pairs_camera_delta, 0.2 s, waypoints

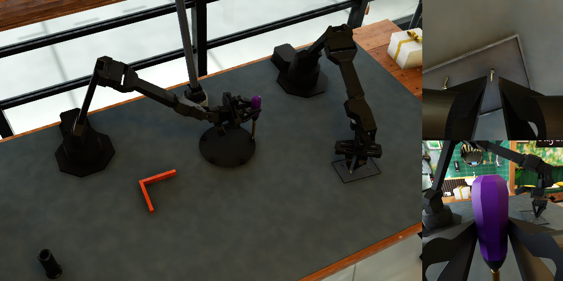R 156 -113 1585, 97 -10 24, 23 73 -64, 30. L 494 91 1613, -1 65 76, -99 -9 7, 14. Camera 1310, 0 -65 -76

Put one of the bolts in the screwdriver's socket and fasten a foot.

R: position x=+0 y=+0 z=+1 rotation rx=+0.0 ry=-0.1 rz=+0.1 grip=-10 | L: position x=+1 y=+3 z=+4 rotation rx=+0.0 ry=+0.1 rz=-0.1
